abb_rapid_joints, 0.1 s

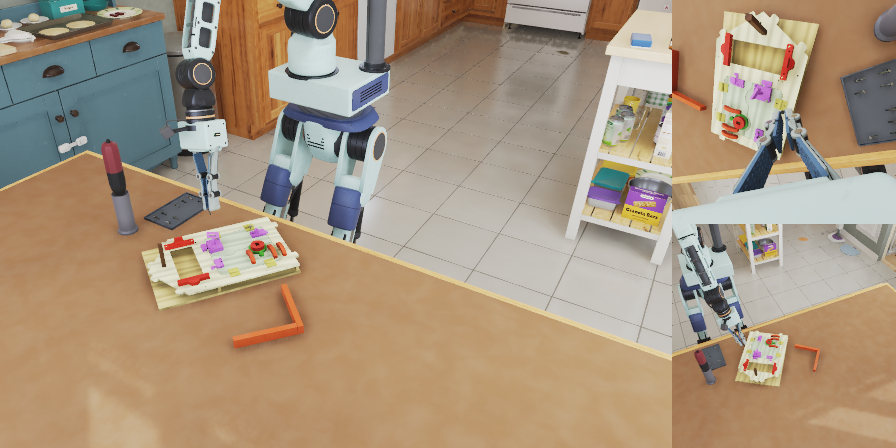R joints 11 39 13 115 17 15 -12, 531 63 97, 22 22 -95, -5 -97 -23, 6. Torso joints 381. Base. Camera 1338 923 773, -71 -46 -54, -54 84 0
MoveAbsJ [10.8,38.9,13.5,114.7,16.5,14.9,-12.4], vmax, fine, tool0;
g_MoveTo 6.3;
Set_torso [381.4];
Set_base [0.0,0.0,0.0];

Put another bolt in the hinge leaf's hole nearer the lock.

MoveAbsJ [0.5,39.0,6.4,113.3,12.0,14.2,-10.3], vmax, fine, tool0;
g_MoveTo 6.2;
Set_base [0.0,0.1,0.0];
